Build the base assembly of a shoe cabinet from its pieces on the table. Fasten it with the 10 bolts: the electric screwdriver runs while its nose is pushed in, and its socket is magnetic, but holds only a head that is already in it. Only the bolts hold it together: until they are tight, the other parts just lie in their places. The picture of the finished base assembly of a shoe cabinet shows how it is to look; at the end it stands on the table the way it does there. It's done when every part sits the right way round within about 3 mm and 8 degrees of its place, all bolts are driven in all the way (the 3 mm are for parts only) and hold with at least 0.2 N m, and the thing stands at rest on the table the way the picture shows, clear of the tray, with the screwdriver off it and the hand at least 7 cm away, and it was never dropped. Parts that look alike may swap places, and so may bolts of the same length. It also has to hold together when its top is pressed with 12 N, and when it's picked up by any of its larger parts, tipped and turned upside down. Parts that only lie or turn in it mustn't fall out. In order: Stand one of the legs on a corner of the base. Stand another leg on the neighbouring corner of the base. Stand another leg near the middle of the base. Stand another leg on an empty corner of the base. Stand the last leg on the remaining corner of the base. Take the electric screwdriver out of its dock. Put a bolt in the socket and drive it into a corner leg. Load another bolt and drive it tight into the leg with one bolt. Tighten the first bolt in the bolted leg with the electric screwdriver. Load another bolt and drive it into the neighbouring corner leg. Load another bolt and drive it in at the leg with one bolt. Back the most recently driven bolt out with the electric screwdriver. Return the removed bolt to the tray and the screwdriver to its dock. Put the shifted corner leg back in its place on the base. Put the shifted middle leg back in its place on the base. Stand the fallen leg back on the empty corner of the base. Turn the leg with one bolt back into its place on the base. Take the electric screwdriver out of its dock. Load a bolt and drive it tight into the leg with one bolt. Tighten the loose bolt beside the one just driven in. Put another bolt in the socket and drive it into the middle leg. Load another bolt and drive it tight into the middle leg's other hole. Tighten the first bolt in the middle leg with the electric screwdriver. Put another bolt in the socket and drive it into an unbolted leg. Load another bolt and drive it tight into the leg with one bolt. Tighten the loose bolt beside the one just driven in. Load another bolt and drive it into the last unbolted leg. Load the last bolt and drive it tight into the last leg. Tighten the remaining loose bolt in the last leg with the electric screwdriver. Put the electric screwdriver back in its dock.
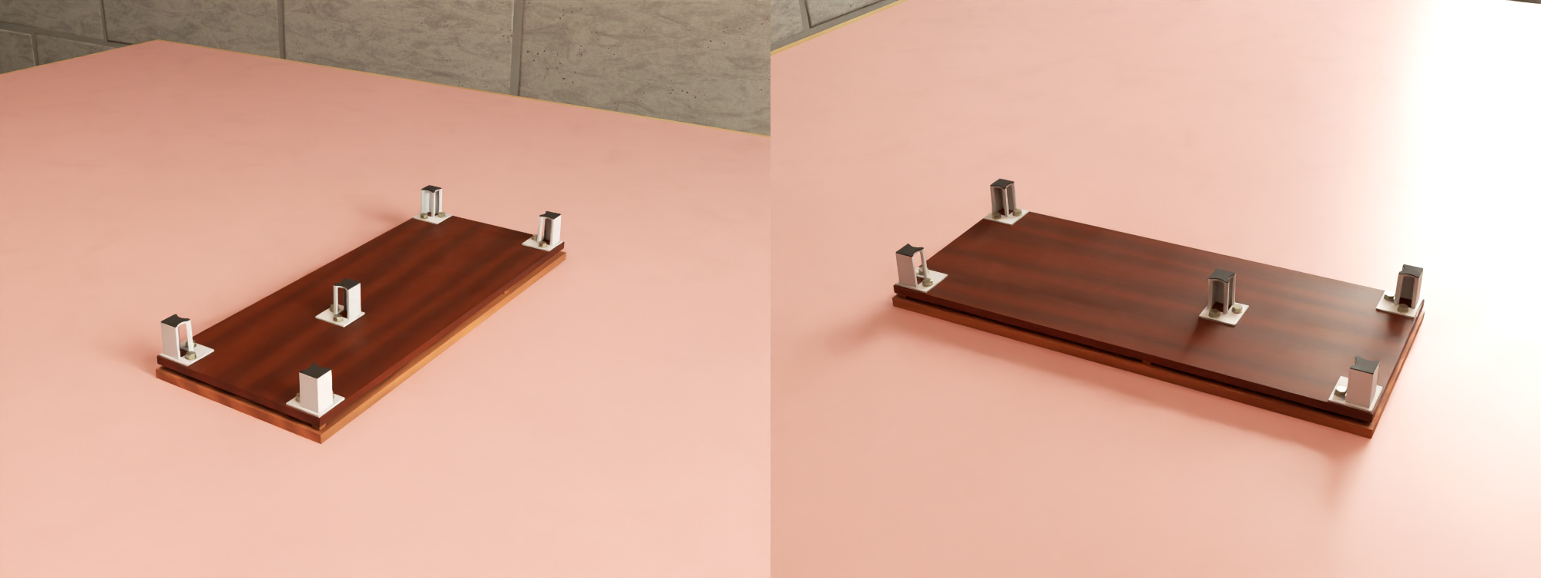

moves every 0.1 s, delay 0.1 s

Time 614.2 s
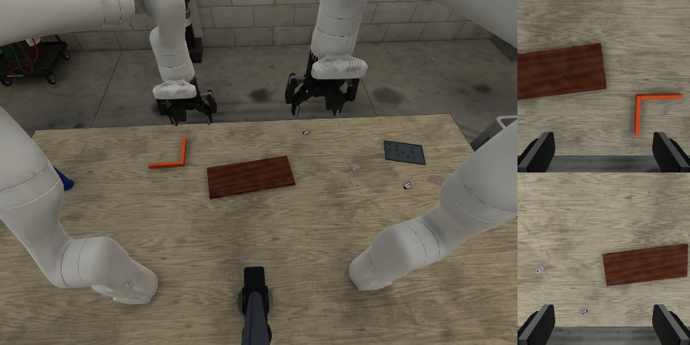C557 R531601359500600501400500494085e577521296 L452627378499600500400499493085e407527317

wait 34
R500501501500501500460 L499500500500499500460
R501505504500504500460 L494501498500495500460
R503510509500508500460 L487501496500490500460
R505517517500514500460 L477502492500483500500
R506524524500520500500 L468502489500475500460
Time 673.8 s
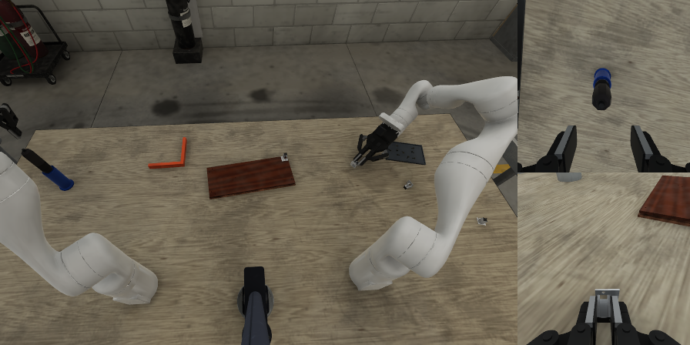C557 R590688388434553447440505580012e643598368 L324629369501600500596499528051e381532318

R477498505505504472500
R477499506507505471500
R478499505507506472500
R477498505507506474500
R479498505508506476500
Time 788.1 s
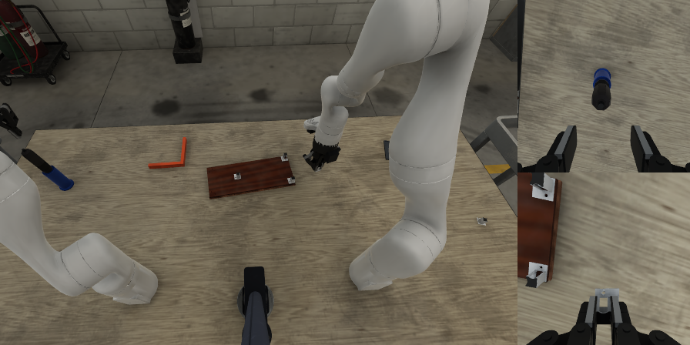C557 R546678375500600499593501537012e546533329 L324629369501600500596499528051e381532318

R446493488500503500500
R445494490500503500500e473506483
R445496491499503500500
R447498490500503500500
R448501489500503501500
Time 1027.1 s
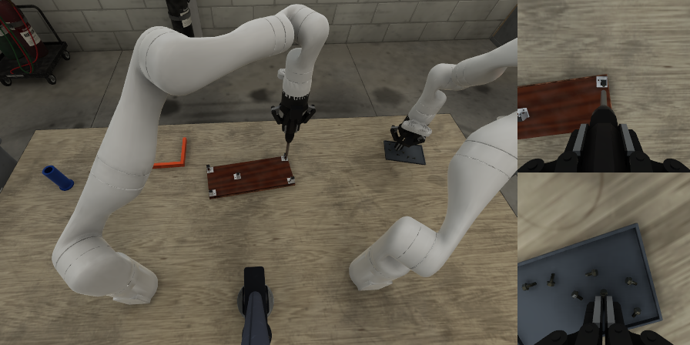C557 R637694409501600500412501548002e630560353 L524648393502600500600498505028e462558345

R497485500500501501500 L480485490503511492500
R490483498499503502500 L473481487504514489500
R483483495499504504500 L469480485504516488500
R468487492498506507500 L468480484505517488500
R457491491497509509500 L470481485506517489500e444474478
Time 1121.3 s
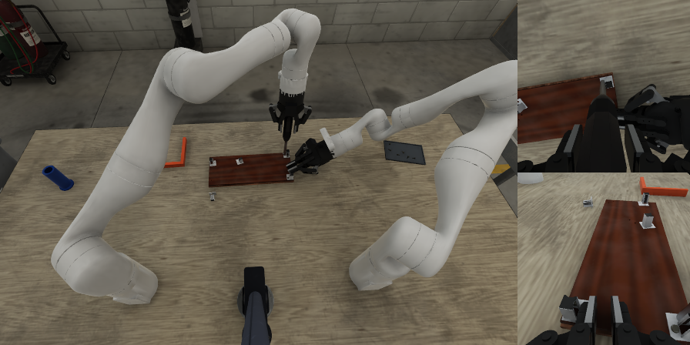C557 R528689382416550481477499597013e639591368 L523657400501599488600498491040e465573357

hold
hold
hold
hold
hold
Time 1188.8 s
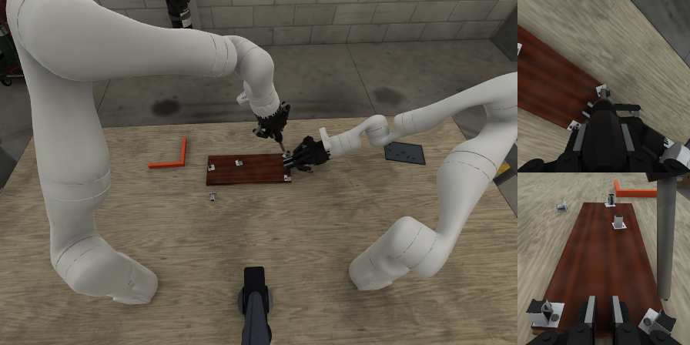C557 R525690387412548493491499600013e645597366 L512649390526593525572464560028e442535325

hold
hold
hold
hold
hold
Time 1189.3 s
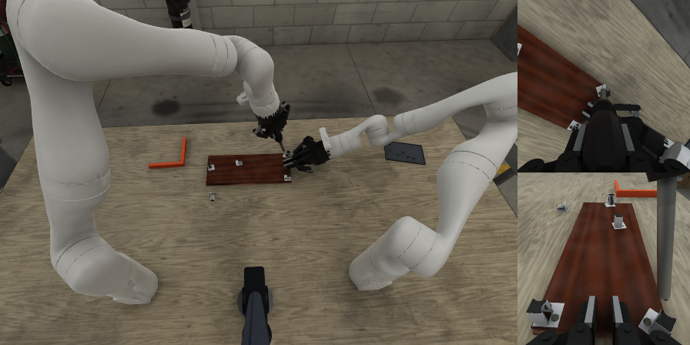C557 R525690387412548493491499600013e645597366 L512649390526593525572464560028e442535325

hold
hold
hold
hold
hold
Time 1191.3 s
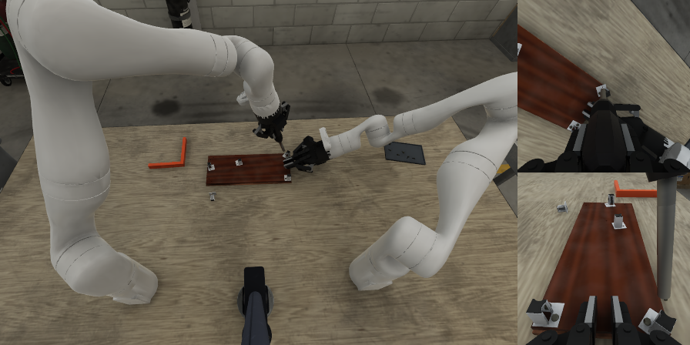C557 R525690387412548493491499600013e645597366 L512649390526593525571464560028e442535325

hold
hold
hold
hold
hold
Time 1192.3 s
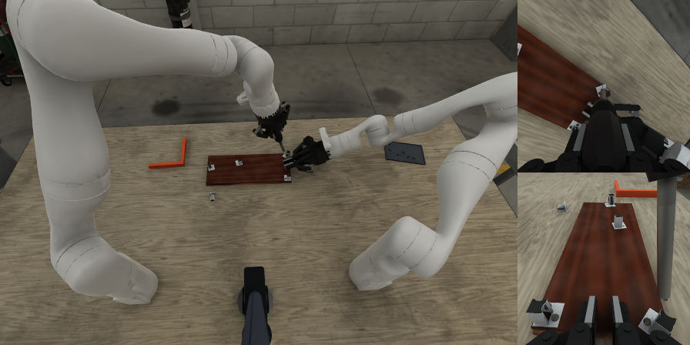C557 R525690387412548493491499600013e645597366 L512649390526593525571464560028e442535325

hold
L500498500
L500496500
L500493500
L499489500500501500500
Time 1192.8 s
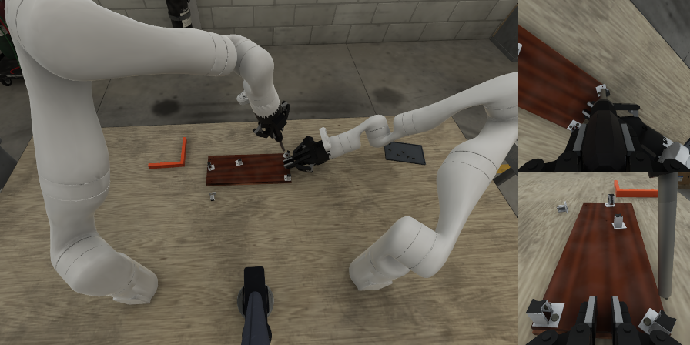C557 R525690387412548493491499600013e645597366 L512648390526593525571464560028e442535325

L498486499501504500500
L497486498501507500500
L495488495501511500500
R501506500 L491490495502515501500
R501502500 L490490494504518501500
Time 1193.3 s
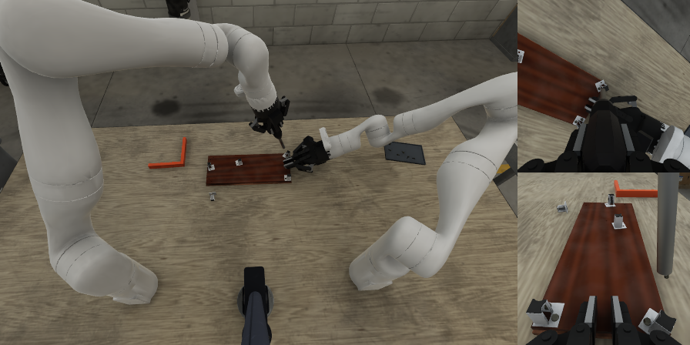C557 R525690387412548493491499600013e645597366 L510642389528593523579463549028e437533323

R501497500 L490493493504519501500
R501490500500499498500 L490493493504520500500
R500482498501497495500 L490493492504520500500
R498479496501495493500 L489493492504519501500
R495480494501493491500 L490494492504519501500
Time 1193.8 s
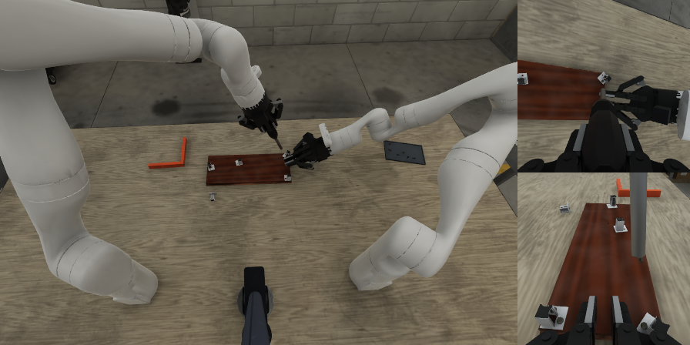C557 R525685387415552491489499599013e642590365 L505638385535592519591462515028e427530322

R493484494501492489500 L490492493504519500500
R491490494501493490500 L490494492504519500500
R492497495501495493500 L491494493505518499500
R494502496500497496500 L491493494505518499500
R495503498 L491493493505518499500
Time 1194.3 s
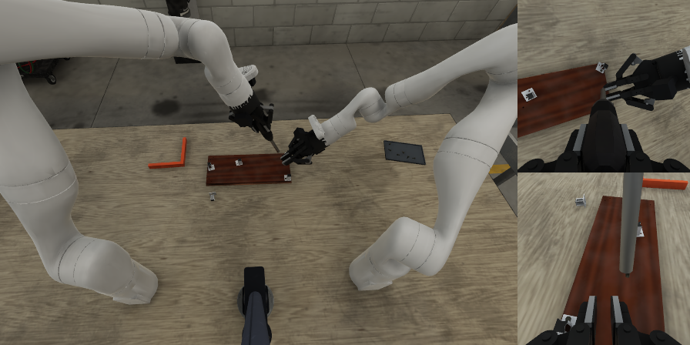C557 R521680384426565483478500597013e624570366 L500635381540590514591463480028e417529321

L492495493505517499500e482500501
L493498494505516499500
R500500500 L496503497504513499500
L500506498503509499500
L503510499501505500500
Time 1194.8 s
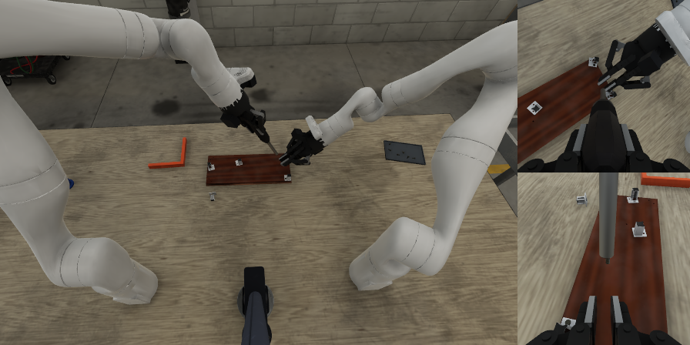C557 R520680383426565483477500597013e622569367 L497634378545589510580464452028e409529321

L504511500501502500500
L504509500
L503504500
hold
L500500501
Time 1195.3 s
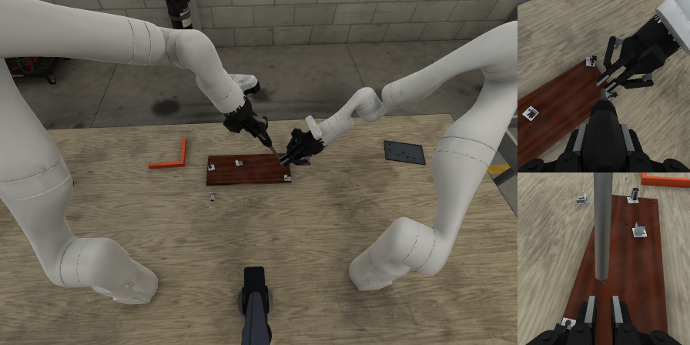C557 R520680383426565483477500597013e622569367 L498638378545589509579465449028e410530325

hold
hold
hold
hold
hold
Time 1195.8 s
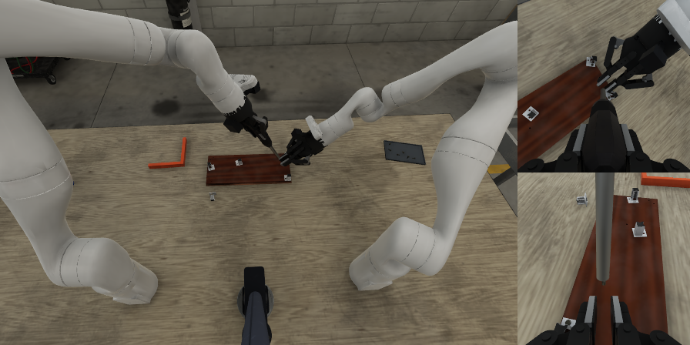C557 R520680383426565483477500597013e622569367 L498638378545589509579465449028e410530325

hold
hold
hold
hold
hold
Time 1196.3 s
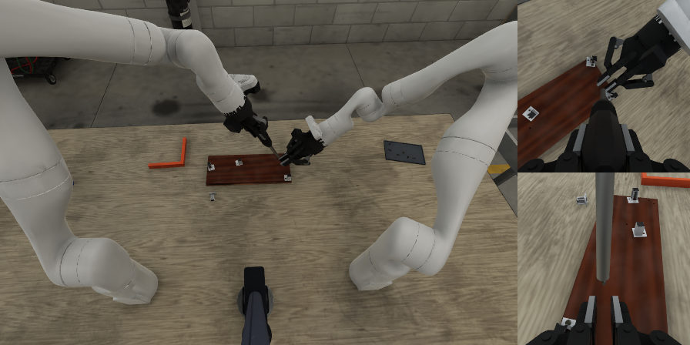C557 R520680383426565483477500597013e622569367 L498638378545589509579465449028e410530325

hold
hold
hold
hold
hold
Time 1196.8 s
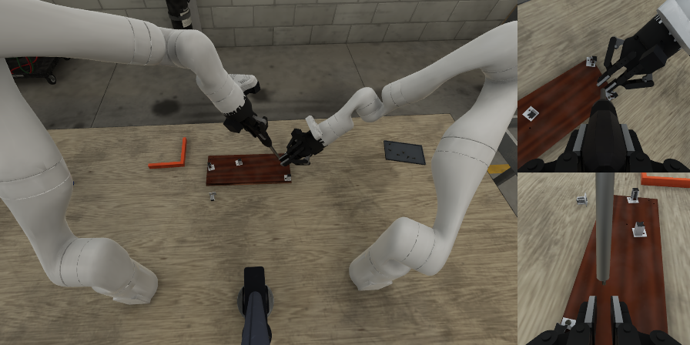C557 R520680383426565483477500597013e622569367 L498638378545589509579465449028e410530325

hold
hold
hold
hold
hold
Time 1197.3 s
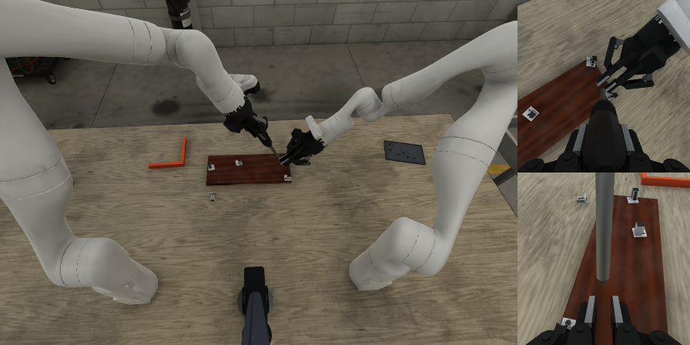C557 R520680383426565483477500597013e622569367 L498638378545589509579465449028e410530325

hold
hold
hold
hold
hold
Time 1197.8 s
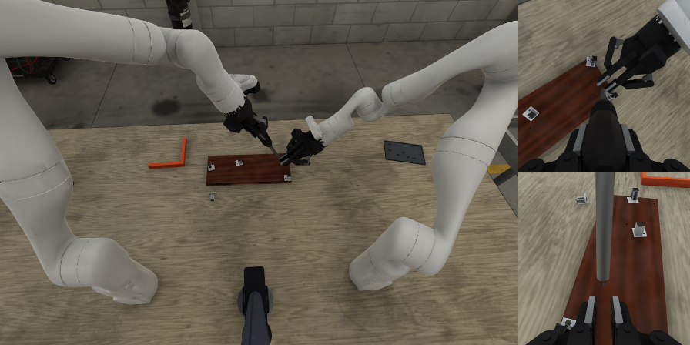C557 R520680383426565483477500597013e622569367 L498638378545589509579465449028e410530325

hold
hold
hold
hold
hold
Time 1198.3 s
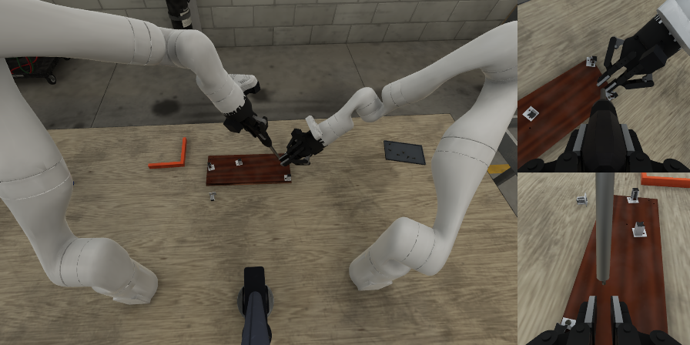C557 R520680383426565483477500597013e622569367 L498638378545589509579465449028e410530325

hold
hold
hold
hold
hold
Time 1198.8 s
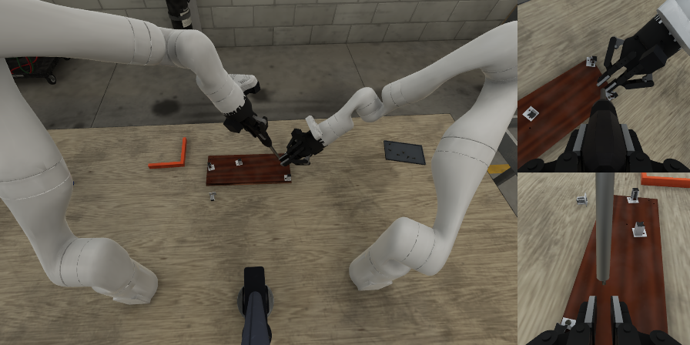C557 R520680383426565483477500597013e622569367 L498638378545589509579465449028e410530325

hold
hold
hold
hold
hold
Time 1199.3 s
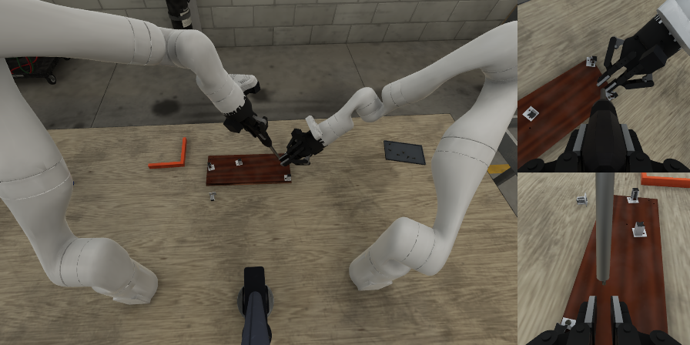C557 R520680383426565483477500597013e622569367 L498638378545589509579465449028e410530325

hold
hold
hold
hold
hold
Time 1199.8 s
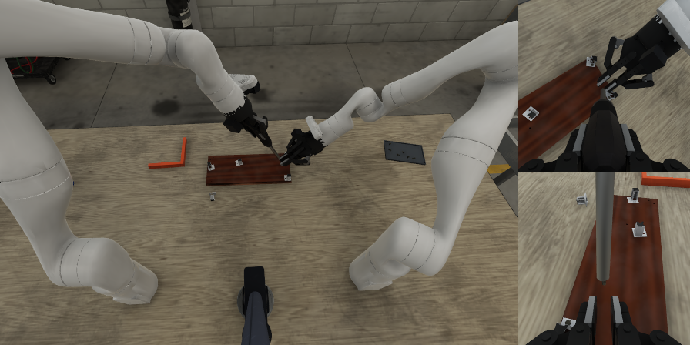C557 R520680383426565483477500597013e622569367 L498638378545589509579465449028e410530325

hold
hold
hold
hold
L500500500
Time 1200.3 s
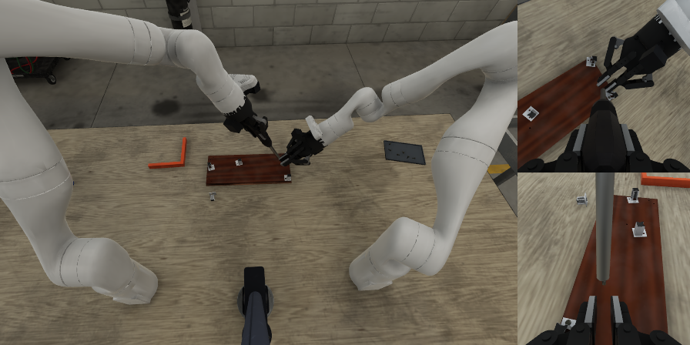C557 R520680383426565483477500597013e622569367 L498638378545589509579465449028e410530325

L500501501
L500502501
L500503500
L500504500
L501505500
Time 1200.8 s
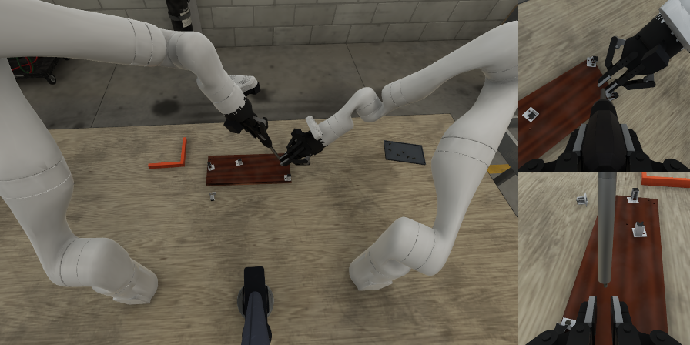C557 R520680383426565483477500597013e622569367 L498640378545589509579465449028e410530326

L501505500
L501505500
L501503500
L501502499
hold
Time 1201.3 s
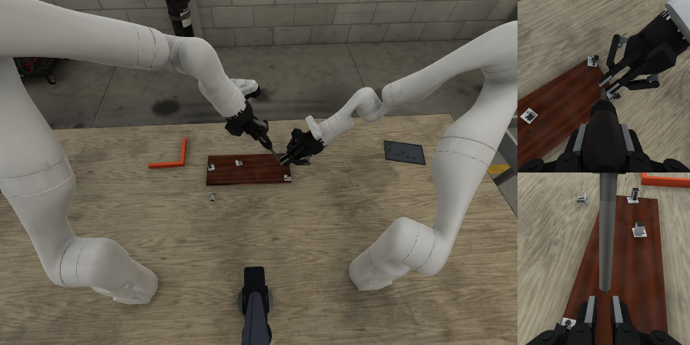C557 R520680383426565483477500597013e622569367 L499642379545589509579465449028e411531328

L500500500
hold
hold
hold
hold
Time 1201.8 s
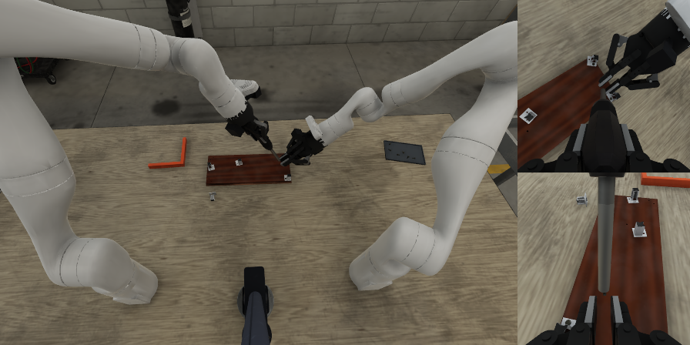C557 R520680383426565483477500597013e622569367 L499643378545589509579465449028e411531328

hold
hold
hold
hold
hold
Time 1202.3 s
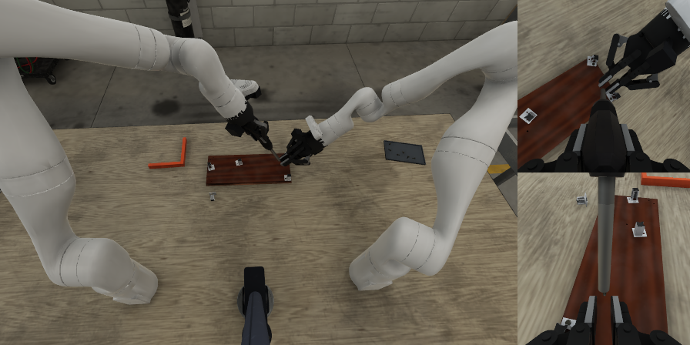C557 R520680383426565483477500597013e622569367 L499643378545589509579465449028e411531328

hold
hold
hold
hold
hold
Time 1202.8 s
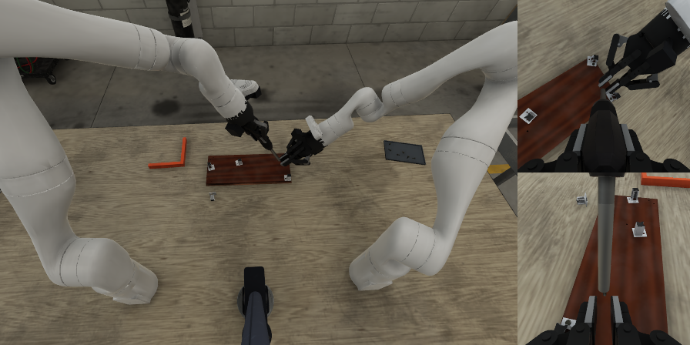C557 R520680383426565483477500597013e622569367 L499643378545589509579465449028e411531328

hold
hold
hold
hold
hold
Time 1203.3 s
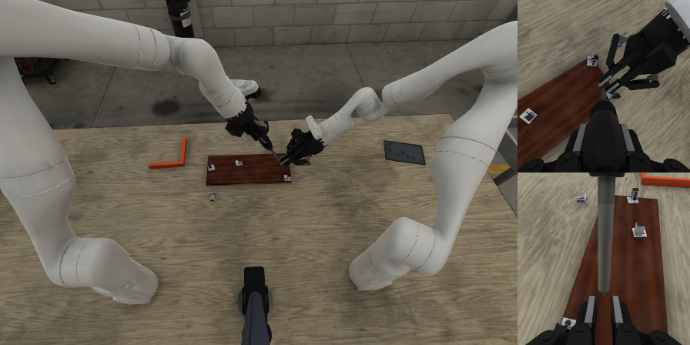C557 R520680383426565483477500597013e622569367 L499643378545589509579465449028e411531328

hold
L500500500
L500501500
L501503500
L502503500
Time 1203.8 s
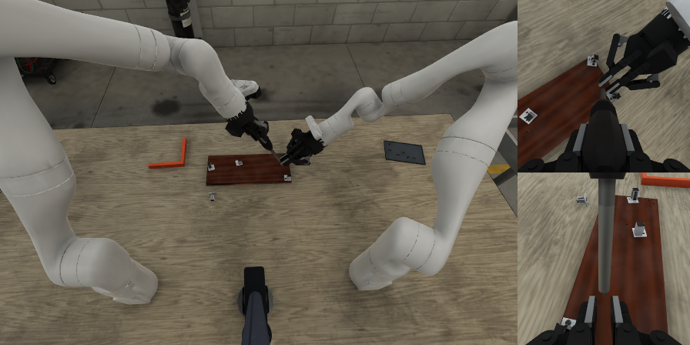C557 R520680383426565483477500597013e622569367 L499643378545589509579465449028e411531328

L501502500
L500501501
hold
hold
hold
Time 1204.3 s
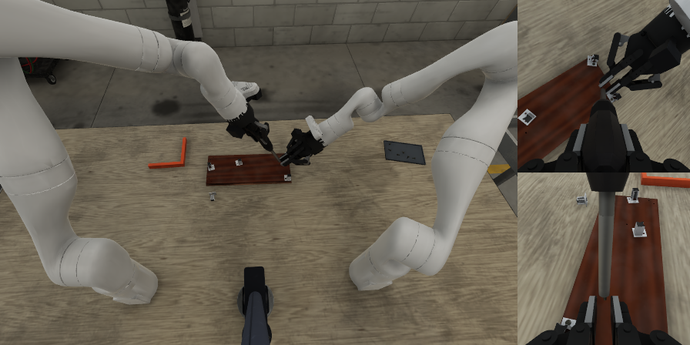C557 R520680383426565483477500597013e622569367 L499644379545589509579465449028e412532329

hold
hold
hold
hold
hold
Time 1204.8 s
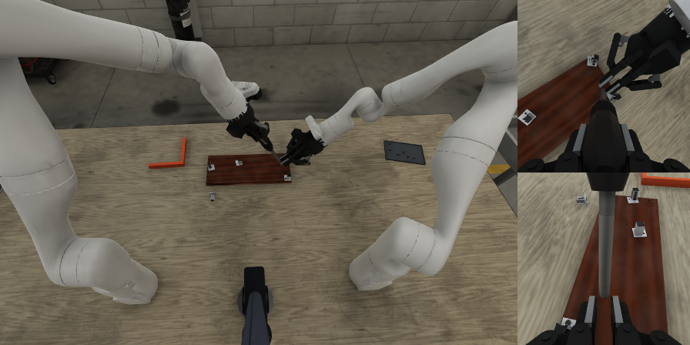C557 R520680383426565483477500597013e622569367 L499644379545589509579465449028e412532329

hold
hold
hold
hold
hold
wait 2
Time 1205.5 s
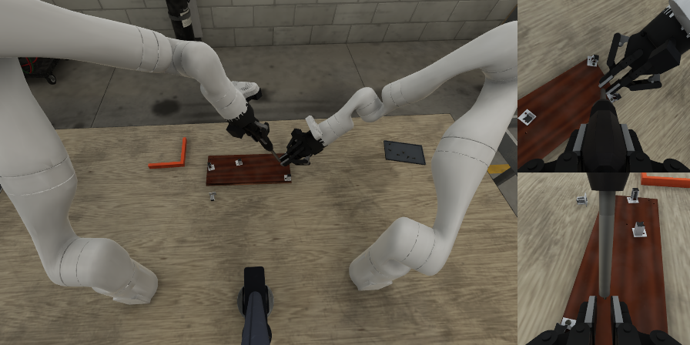C557 R520680383426565483477500597013e622569367 L499644379545589509579465449028e412532329

hold
hold
hold
hold
hold
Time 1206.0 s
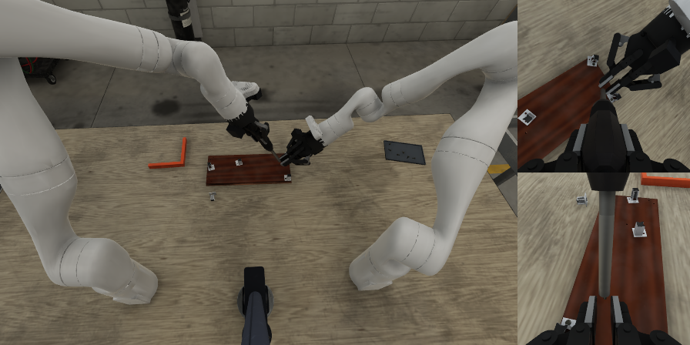C557 R520680383426565483477500597013e622569367 L499644379545589509579465449028e412532329

hold
hold
hold
hold
hold
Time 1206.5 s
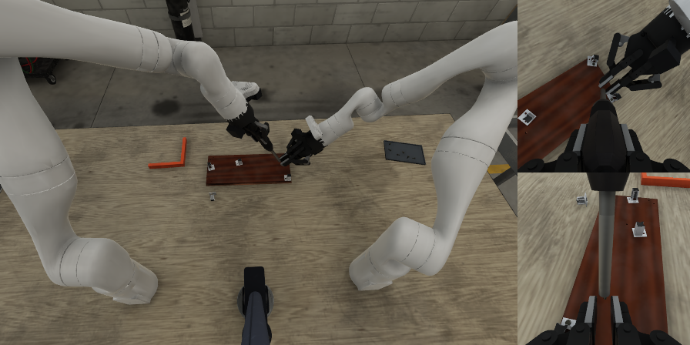C557 R520680383426565483477500597013e622569367 L499644379545589509579465449028e412532329

hold
hold
hold
hold
hold
